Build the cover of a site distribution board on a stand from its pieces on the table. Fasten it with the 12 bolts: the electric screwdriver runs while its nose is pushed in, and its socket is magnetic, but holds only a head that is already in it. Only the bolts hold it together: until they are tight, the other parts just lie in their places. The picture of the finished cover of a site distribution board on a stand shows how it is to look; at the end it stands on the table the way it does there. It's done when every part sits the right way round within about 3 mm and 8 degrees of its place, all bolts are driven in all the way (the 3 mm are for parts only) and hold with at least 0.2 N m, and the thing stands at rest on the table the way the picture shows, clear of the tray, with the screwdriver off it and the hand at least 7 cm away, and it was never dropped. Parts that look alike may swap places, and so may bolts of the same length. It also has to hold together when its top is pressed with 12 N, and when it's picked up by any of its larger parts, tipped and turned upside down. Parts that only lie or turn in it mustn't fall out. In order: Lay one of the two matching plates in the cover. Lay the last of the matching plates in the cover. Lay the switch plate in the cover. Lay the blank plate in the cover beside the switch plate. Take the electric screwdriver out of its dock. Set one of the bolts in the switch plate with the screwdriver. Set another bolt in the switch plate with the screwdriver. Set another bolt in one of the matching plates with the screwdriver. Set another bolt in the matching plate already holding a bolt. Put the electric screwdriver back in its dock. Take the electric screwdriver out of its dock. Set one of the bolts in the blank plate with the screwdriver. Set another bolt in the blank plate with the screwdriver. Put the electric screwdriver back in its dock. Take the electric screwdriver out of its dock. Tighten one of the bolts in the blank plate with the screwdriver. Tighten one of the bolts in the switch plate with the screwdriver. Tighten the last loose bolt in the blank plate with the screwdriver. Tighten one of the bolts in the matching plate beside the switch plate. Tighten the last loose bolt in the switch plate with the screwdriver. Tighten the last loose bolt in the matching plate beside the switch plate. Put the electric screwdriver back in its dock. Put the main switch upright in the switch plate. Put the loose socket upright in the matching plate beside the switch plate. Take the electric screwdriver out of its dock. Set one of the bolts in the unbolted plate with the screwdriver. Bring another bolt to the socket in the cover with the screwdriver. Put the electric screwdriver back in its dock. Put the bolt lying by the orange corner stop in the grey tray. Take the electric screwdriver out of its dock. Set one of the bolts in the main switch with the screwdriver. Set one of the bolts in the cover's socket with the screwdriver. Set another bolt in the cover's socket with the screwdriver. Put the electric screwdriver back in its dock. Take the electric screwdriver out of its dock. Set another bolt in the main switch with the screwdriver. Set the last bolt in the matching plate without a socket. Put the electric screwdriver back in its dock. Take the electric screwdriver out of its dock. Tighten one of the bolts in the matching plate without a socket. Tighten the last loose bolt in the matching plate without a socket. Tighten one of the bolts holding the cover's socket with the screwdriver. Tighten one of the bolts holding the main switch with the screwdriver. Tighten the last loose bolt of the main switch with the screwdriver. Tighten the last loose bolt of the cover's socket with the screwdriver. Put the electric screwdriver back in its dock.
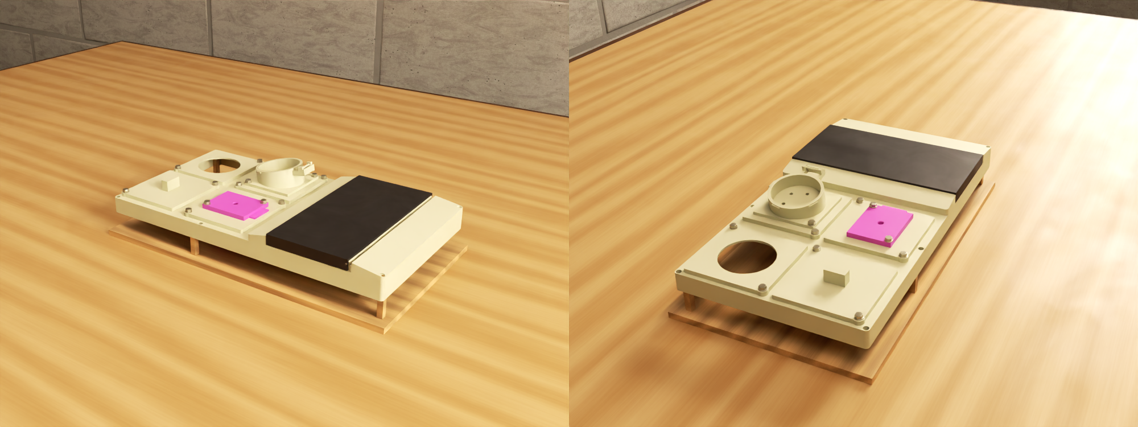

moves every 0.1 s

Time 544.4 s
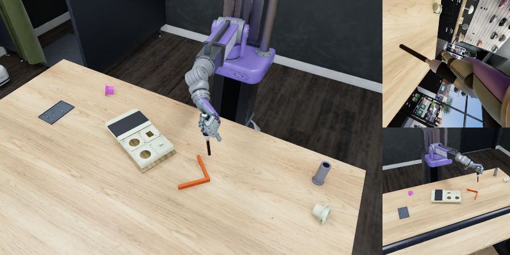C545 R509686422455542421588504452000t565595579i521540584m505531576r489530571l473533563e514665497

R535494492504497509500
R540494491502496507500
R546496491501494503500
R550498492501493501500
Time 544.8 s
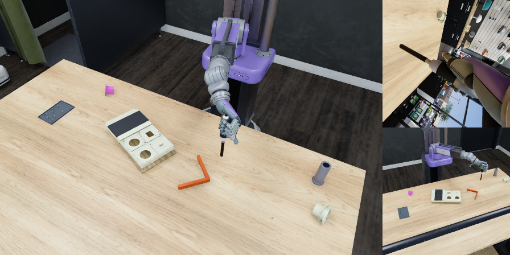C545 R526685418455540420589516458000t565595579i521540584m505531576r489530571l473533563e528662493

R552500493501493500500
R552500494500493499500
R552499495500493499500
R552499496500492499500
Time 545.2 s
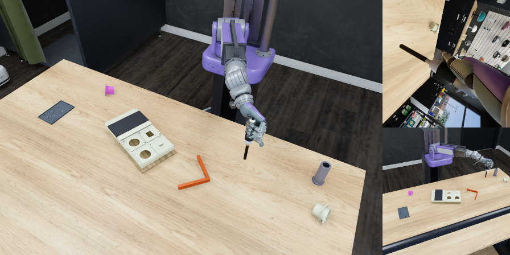C545 R549685414463540416593516467000t565595579i521540584m505531576r489530571l473533563e543662489

R553499498500492499500
R551498500500493500500
R550497502501493500500
R548497504501493499500
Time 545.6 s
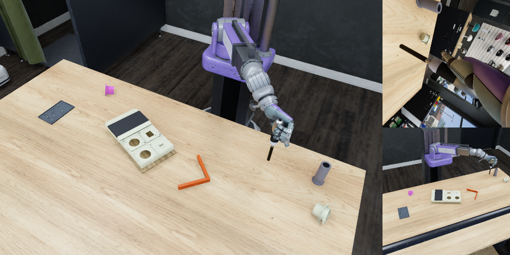C545 R572685413472540413596517476000t565595579i521540584m505531576r489530571l473533563e558662487

R547498505500493499500
R547499505500493500500
R548500506500493500500
R550501508500493499500
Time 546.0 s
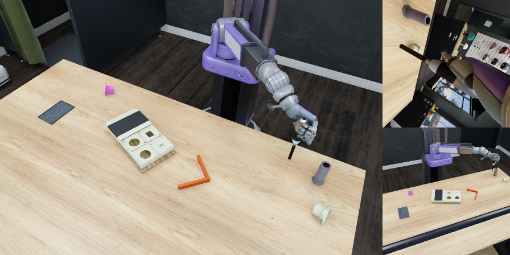C545 R593686415480540410598517486000t565595579i521540584m505531576r489530571l473533563e572662487

R550502510500493499500
R549503511501493500500
R548504511501493500500
R545504510500494499500
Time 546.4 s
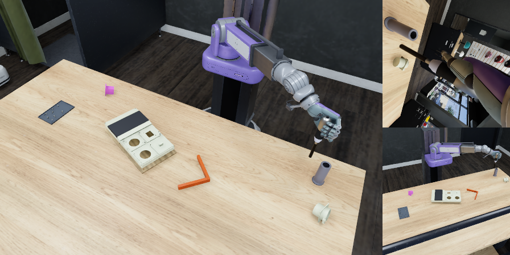C545 R614687419489540409599516495000t565595579i521540584m505531576r489530571l473533563e586664488

R541505509500494499500
R537506509500495500500
R529506507
R521506505501498500500
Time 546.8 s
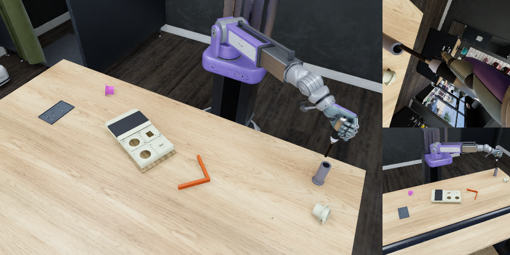C545 R631691422494540408599516501000t565595579i521540584m505531576r489530571l473533563e598667490

R512504503
R505503502
hold
hold
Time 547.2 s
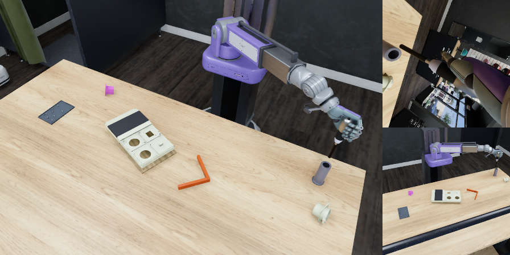C545 R634693422495540409599516502000t565595579i521540584m505531576r489530571l473533563e600668490

hold
hold
R500498501
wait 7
R496499497
R494500492
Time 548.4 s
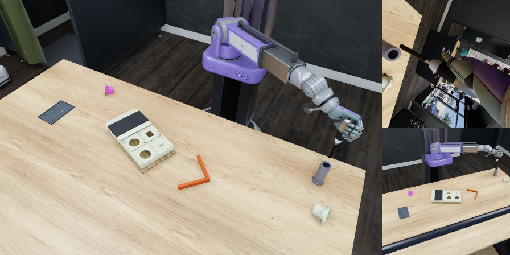C545 R634693422495540409599516502000t565595579i521540584m505531576r489530571l473533563e600668489

R492502487501501499500
R492505485
R493509489501500500500
R495513495
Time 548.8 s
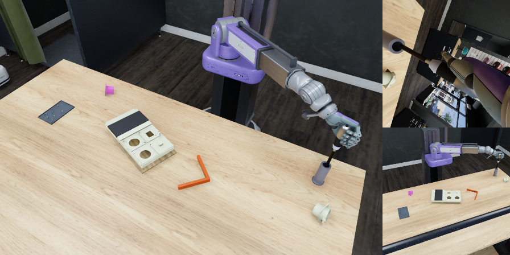C545 R631696416495541409599515502000t565595579i521540584m505531576r489530571l473533563e598670483

R497518500
R498522501
R499524502
R500526502
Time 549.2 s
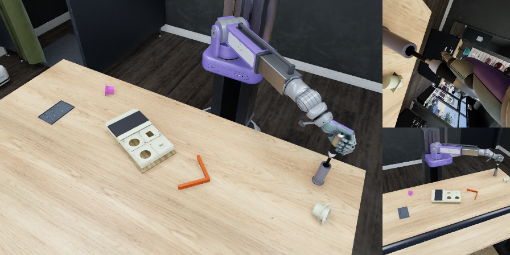C545 R630705415495541409599516502000t565595579i521540584m505531576r489530571l473533563e597678483

R500525501
R500523500
R499517501
R500510502
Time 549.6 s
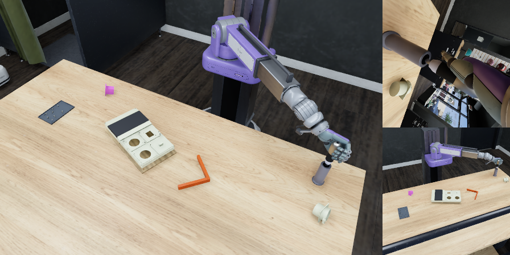C545 R630715415495541409599516502000t565595579i521540584m505531576r489530571l473533563e597687483

R499504502
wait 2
R500498501
hold
R500500501
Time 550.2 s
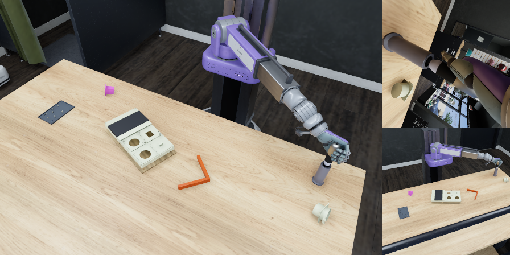C545 R630717416495541409599516502000t565595579i521540584m505531576r489530571l473533563e597688483

R499503502
R499504502
R499503501
R500502501
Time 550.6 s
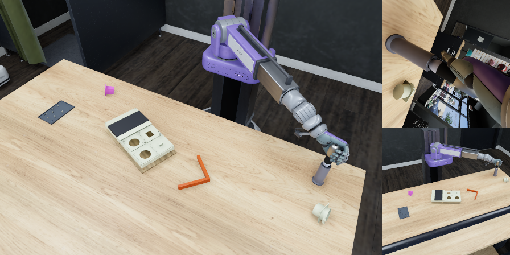C545 R630719416495541409599516502000t565595579i521540584m505531576r489530571l473533563e597690483

R499502501
R499502502
R499502501
R500503501
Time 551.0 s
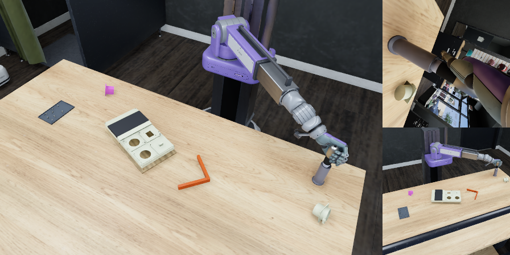C545 R630720416495541409599515502000t565595579i521540584m505531576r489530571l473533563e597691483

R500503501
R500503502
R499498501l500500498
hold
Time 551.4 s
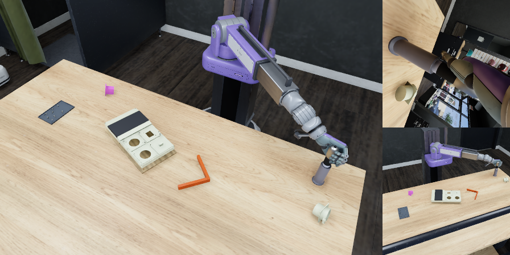C545 R630721416495542409599516502000t565595579i521540584m505531576r489530570l473533563e597692483

hold
hold
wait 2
R500499501i500500498m500500499r500501500l500500501
Ri500508510m500512517r500510517l499508516
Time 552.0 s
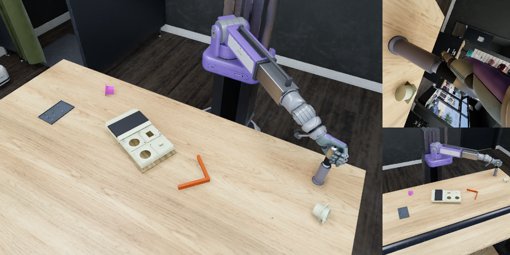C545 R630721416495541409599516502000t565595579i521541584m505532577r489531572l473533564e597692483

R500499501500500500500i501529523m500540537r498537537l496528530
Ri504541523m500552534r497549534l495536528
Ri502536514m500547520r498540520l496531516
R499499501i499520504m500524505
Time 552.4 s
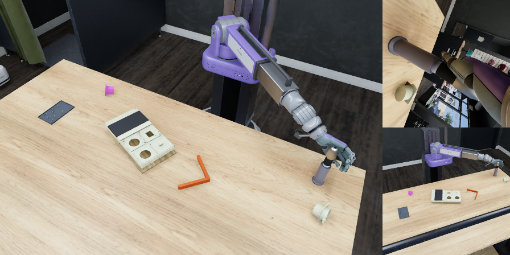C545 R630721416495541409599516502000t565595580i524582609m505586615r487579610l468570596e597692483

Ri499509501m500511501r500511502l499510501
hold
Rl499503500
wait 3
Rt499501500
R499499501
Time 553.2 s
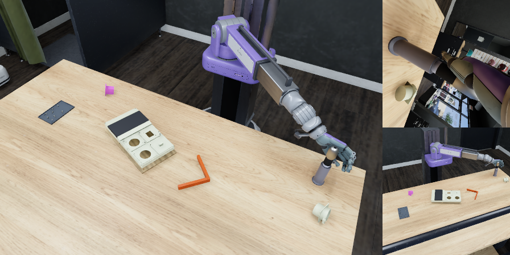C545 R630721416495541409599516502000t564596580i523588610m505592616r487587611l467576596e597692484

R499499506
R499499512499500500500
R498499517496501499500
R497499518494502499500t501499500
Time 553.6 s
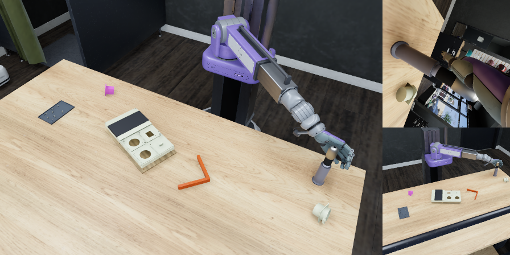C545 R630721420495539408599515501000t564596580i523588610m505592616r487587611l467576596e597693488

R496499513493502499500
R496499507494502499500
R497500503
hold
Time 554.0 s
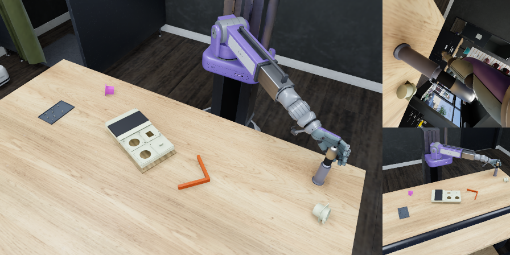C545 R629721424493532406599514497000t565595580i523588610m505592616r487587611l467576596e596696494

hold
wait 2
R498498500
R497498499
R495499497
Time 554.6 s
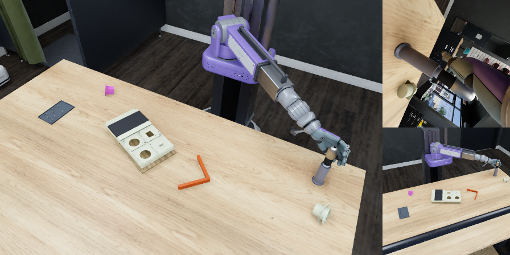C545 R628721423493532406599514497000t565595580i523588610m505592616r487587611l467576596e596696494

R494500496
R493500496
R494499497
hold
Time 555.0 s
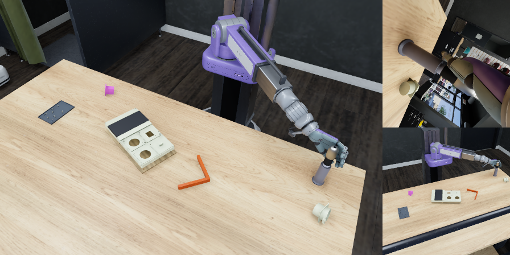C545 R626721421493532406599514497000t565595580i523588610m505592616r487587611l467576596e594696492

R499499500
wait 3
R500499500
R500499498
R500499496
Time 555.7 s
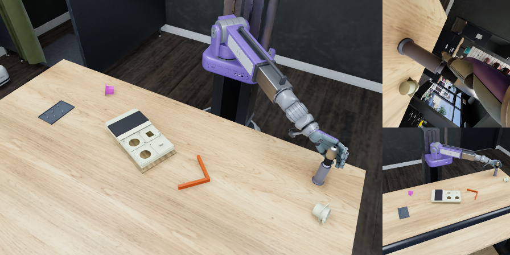C545 R626721421493532406599514497000t565595580i523588610m505592616r487587611l467576596e594696492

R500499496
R500498496
R500499495
R499499501t499500501
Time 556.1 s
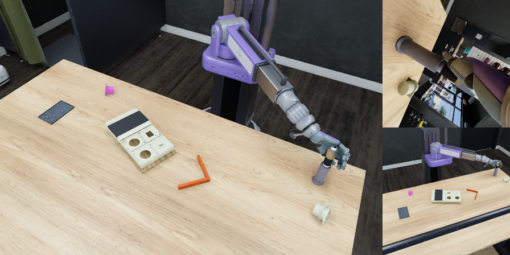C545 R627721419493533406599514497000t564597578i523588610m505592616r487587611l467576596e594696490

hold
hold
Rt501499501
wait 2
Rt501499501i500499500m500498500r500499499l500499500
Ri500489498m500487498r500488497l502490498
R499499500499500500500i500485497m500483497r501484497l502488497
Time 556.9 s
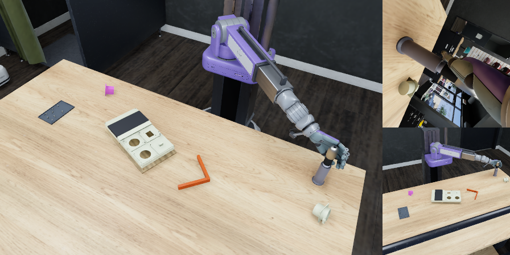C545 R626721420493532406599514497000t565596580i523585610m505588615r487583610l468573596e594696490

Ri499486496m500484496r501484496l502488497
Ri499486495m500485494r501485494l502488496
Ri499487494m500485493r501486493l502489495
Ri500487493m500486492r501487492l501490494
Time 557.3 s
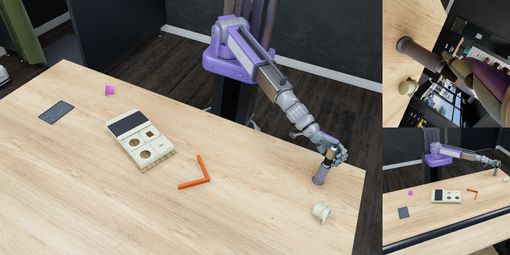C545 R626721420493532405599514497000t565596580i522565604m505566608r488562603l471557591e594696491

Ri500495497m500487491r500488491l501491493
Ri500503501m500488490r500488490l501491492
Rm500487488r501488489l501490491
R499499500m500487487r501488487l500500501
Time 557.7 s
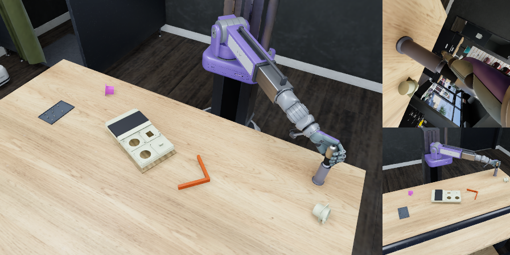C545 R626721420492532406599514497000t564596580i522564603m505549596r489546591l472545582e594696490

R499499499t500499500i500501501m500488485r500488486
R498499499i500498499m500501500r499500500l500500499
Ri500497498m500500499r500500499l500499499
Ri500496498m500500498r500500499
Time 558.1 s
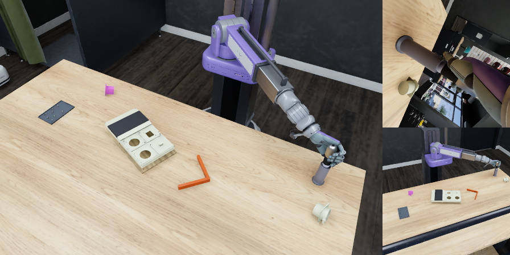C545 R626721419492532406599514496000t561598578i522563602m505544591r488541586l472545582e594696490

R498499500i500496497m500499497r500499498l500499499
Ri500495496m500498496r500499497
Ri500495496
Ri500496497m500498496r500498496l500499498
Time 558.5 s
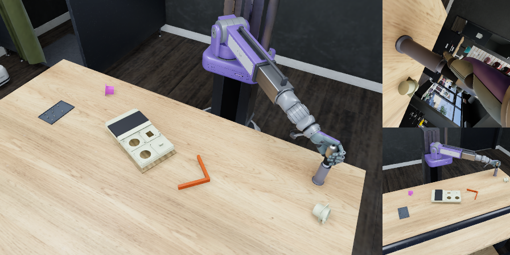C545 R626721419492532406599514496000t561598578i522558598m505544590r489540585l472545581e595696490

Ri500497497m500498496
R497498501i500497497
R497497501i500497497m500498496l500499498
R498494501i500497497m500498496r500498496
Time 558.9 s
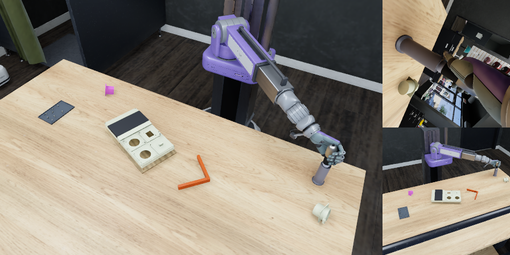C545 R626721419492532406599514496000t561598578i522556597m505543589r489539584l472544579e594696490

R498490501m500498496
R498485501i499497497m500498496l500499498
R499478501i499497497m500498496r500499496
R499471502i500497497m500498496
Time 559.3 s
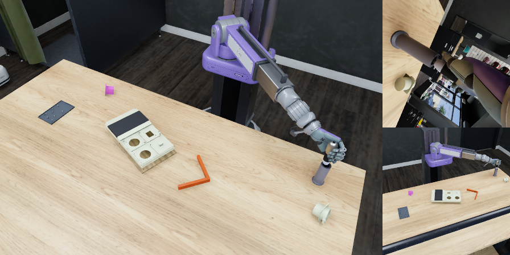C545 R626715419492531405599514497000t564596579i521554594m505541587r489538582l472543577e594691490

R500467502i500497497m500498496r500499496l500499498
R500464501i500497497m500498496
R499463500i500497497m500498495
R499465500i500497496r500499496l500499498
